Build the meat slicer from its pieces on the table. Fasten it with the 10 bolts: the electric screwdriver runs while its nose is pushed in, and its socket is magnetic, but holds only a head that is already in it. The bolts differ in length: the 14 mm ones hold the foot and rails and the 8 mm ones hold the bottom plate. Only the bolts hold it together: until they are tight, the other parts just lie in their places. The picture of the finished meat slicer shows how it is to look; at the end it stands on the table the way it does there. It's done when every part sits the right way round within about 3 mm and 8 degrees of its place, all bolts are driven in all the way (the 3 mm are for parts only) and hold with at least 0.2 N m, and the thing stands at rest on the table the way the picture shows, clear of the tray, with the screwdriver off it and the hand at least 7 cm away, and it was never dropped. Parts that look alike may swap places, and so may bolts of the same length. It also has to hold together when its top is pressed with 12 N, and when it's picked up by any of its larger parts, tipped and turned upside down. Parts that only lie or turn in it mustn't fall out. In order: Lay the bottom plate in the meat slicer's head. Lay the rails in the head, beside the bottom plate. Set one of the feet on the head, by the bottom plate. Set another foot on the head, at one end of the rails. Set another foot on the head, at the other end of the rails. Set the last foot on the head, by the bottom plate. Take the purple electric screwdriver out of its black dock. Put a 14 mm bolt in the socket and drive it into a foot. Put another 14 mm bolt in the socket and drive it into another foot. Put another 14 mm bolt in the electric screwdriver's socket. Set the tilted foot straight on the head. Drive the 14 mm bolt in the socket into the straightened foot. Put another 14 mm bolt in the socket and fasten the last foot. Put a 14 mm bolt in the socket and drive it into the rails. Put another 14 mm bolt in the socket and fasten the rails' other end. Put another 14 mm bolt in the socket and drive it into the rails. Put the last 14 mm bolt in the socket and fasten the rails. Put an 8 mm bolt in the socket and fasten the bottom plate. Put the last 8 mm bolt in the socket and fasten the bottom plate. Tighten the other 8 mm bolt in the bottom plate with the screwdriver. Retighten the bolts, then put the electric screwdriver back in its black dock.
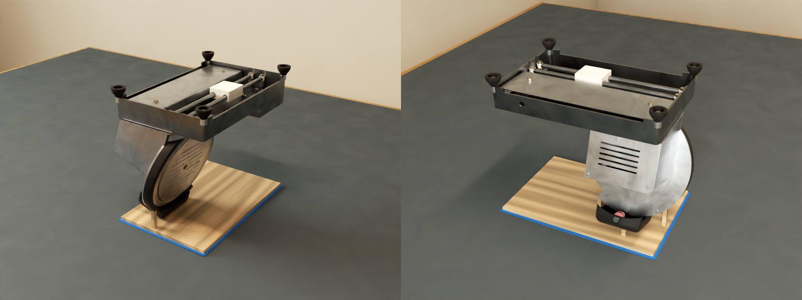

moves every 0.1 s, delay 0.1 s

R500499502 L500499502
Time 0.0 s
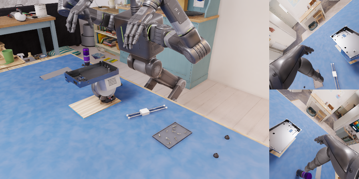C529 R429568535500600500429500429096t515488623i521606624m504606625r487607622l472604602e393552601 L500566470501600499571500571096t515512623i521394624m504394625r487393622l472396602e565579483

hold
hold
hold
hold
L500498501
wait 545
R500497502 L500496502
R501491502e502489504 L501491503e501494502
R501484503499500500500e504480507 L501484503499500500500e502487503
R502477503499500501500e506472510 L502477504e503480505
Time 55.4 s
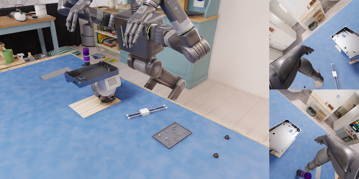C529 R429565535500600500429500429096t515488623i521606624m504606625r487607622l472604602e394550601 L500564470501600499571500571096t515512623i521394624m504394625r487393622l472396602e564578483

R501475503e506471510 L501474503e502477504
R500469502e508465510 L500469502500500501500e501471505
R499466501e508462511 L499466501e500468505
R500463501e508459510 L499463501e500465506
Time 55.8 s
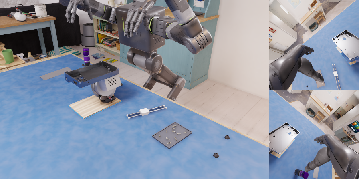C529 R430555535499600500429499429096t515488623i521606624m504606625r487607622l472604602e396538606 L500553471500600499571501571096t515512623i521394624m504394625r487393622l472396602e565568485

R500462501e507458509 L500461501e499463506
R500462501e505457507 L500461501e499463506
R499463501e503458506 L499463501e498464505
R499466501e501460503 L499466501500500499500e498467505
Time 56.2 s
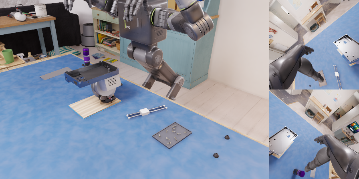C529 R430540535499600500429499429096t515488623i521606624m504606625r487607622l472604602e400522610 L500538471500600499571501571096t515512623i521394624m504394625r487393622l472396602e564554486

R499468501e498463501 L499468501e498470504
R499473501500500499500e496466500 L499473501e499474503
R499479501e494471498 L499478500e500480502
R499485501e493477497 L499484501
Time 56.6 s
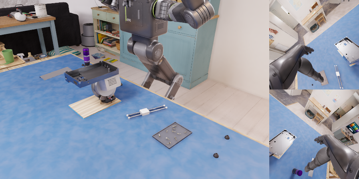C529 R430528535500600500429500429096t515488623i521606624m504606625r487607622l472604602e403509613 L500527470501600499571500571096t515512623i521394624m504394625r487393622l472396602e563541488

R499491501e492484496 L499491501
Re493490496 Le499499500
hold
hold
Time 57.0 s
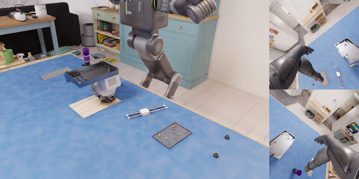C529 R430525535500600500429500429096t515488623i521606624m504606625r487607622l472604602e402503613 L500523470501600499571500571096t515512623i521394624m504394625r487393622l472396602e565536488

hold
hold
hold
hold
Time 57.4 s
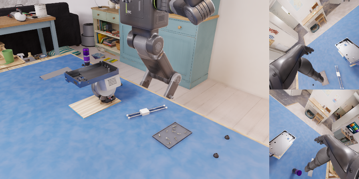C529 R429525535500600500429500429096t515488623i521606624m504606625r487607622l472604602e402503613 L500524470501600499571500571096t515512623i521394624m504394625r487393622l472396602e563537488

hold
R500499501
hold
R502500502500500499500
R504501501499500496500
R508503500498500492500e498502501
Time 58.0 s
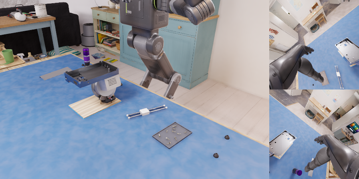C529 R430526535501600500429500429096t515488623i521606624m504606625r487607622l472604602e402503612 L500524470501600499571500571096t515512623i521394624m504394625r487393622l472396602e563537488

R511504500498500488500
R515505500497500485500e496504504
R520506499497500481500e495506505
R524505500497501477500e494507505
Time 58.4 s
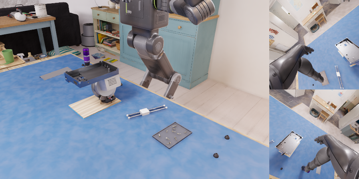C529 R435528534518598497430510429096t515488623i521606624m504606625r487607622l472604602e400505613 L500524470501600499571500571096t515512623i521394624m504394625r487393622l472396602e564537488

R528503500497502472500e493509506
R531499501497503468500e492510507
R533495502498505464500e491512508
R534487503500507460500e491513508
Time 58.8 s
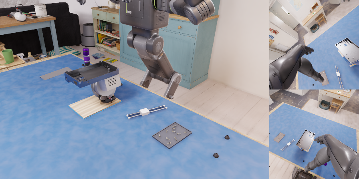C529 R449528533554583492437535430096t515488623i521606624m504606625r487607622l472604602e398508616 L500524470501600499571500571096t515512623i521394624m504394625r487393622l472396602e563537488

R533480504501508457500e491514509
R530472504503510453500e490516511
R524464503506512449500e490517512
R516457503509513446500e490518513
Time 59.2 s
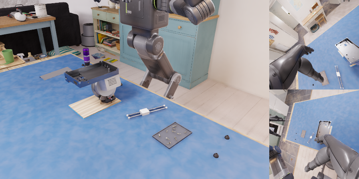C529 R463518533591538484461569439096t515488623i521606624m504606625r487607622l472604602e394514620 L500524470501600499571500571096t515512623i521394624m504394625r487393622l472396602e563537488

R505451501512514444500e490518514
R493446499515515440500e490518515
R479446497518515438500e491519516
R464450495521514437500e492520517
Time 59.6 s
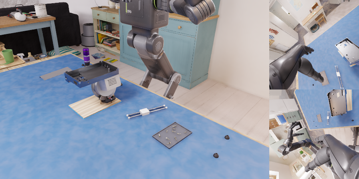C529 R463496532588468466515589457096t515488623i521606624m504606625r487607622l472604602e390520625 L500524470501600499571500571096t515512623i521394624m504394625r487393622l472396602e564537488

R450457492524513435500e493521518
R438465490525512434500 Le499500500
R429479490526511433500
R421492491526511432500
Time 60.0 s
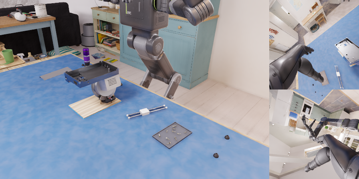C529 R441479527530430435578557475096t515488623i521606624m504606625r487607622l472604602e387528632 L500524470501600499571500571096t515512623i521394624m504394625r487393622l472396602e563538488

R418511493526511434500
R418523498525512436500
R421535505525512438500
R428546512524513441500e499510529
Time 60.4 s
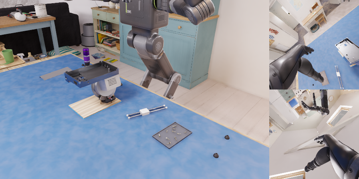C529 R406486523465463414593484468096t515488623i521606624m504606625r487607622l472604602e385535641 L500524470501600499571500571096t515512623i521394624m504394625r487393622l472396602e563537488

R436552521523515446500
R445559528523516451500
R454560536523517456500e503506533
R465560543523516460500
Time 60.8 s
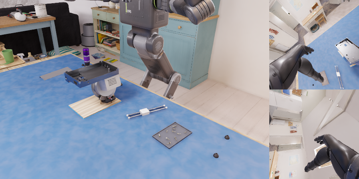C529 R381510531443526422555442440096t515488623i521606624m504606625r487607622l472604602e385537654 L500524470501600499571500571096t515512623i521394624m504394625r487393622l472396602e564537488

R476558549524515464500
R486556553524514468500
R495550555523512472500e508501532
R502544554521510475500
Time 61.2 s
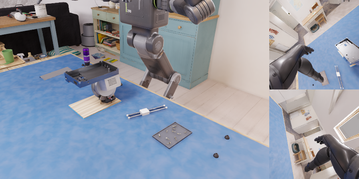C529 R372535551454573450512449415096t515488623i521606624m504606625r487607622l472604602e387538668 L500524470501600499571500571096t515512623i521394624m504394625r487393622l472396602e564537488

R508539553520508476500
R512530550519506479500
R515526546517505481500
R516521541515504484500
